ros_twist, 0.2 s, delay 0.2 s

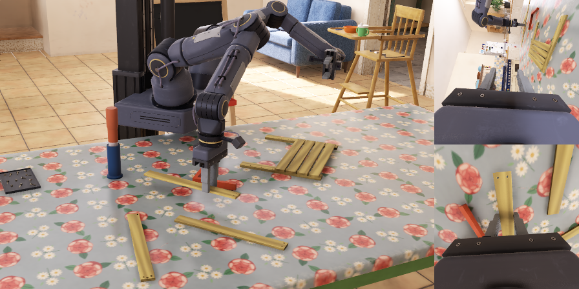R 346 -562 812, 0 0 -100, -16 -99 0, 30. L 521 226 981, 0 -100 0, -1 0 -100, 46. Base. Camera 802 -1833 1446, -30 88 -36, 94 33 2

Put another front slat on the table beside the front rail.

right_twist: {linear: {x: 0.000, y: 0.000, z: 0.000}, angular: {x: 0.00, y: 0.00, z: 0.00}}
right_gripper: {position: 0.021}
left_twist: {linear: {x: 0.000, y: 0.000, z: 0.000}, angular: {x: 0.00, y: 0.00, z: 0.00}}
left_gripper: {position: 0.046}
cmd_vel: {linear: {x: 0.000, y: 0.000}, angular: {z: 0.00}}
